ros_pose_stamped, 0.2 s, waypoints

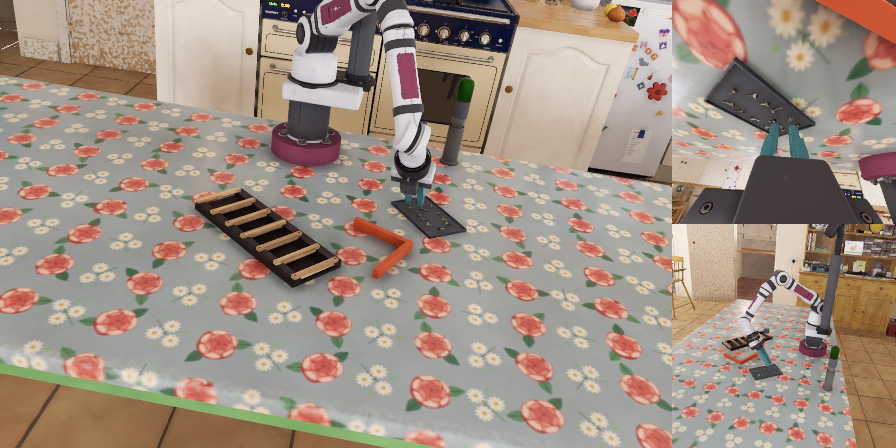R 225 274 35, -58 16 -80, -20 -98 -4, 14. Camera 1395 191 644, -86 -6 -51, -13 98 12
pose: {position: {x: 0.2248, y: 0.2737, z: 0.0353}, orientation: {x: -0.944, y: 0.091, z: 0.313, w: 0.052}}
gripper: {position: 0.0144}

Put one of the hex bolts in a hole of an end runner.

pose: {position: {x: 0.2222, y: 0.2662, z: 0.0313}, orientation: {x: -0.912, y: 0.158, z: 0.372, w: 0.069}}
gripper: {position: 0.0174}
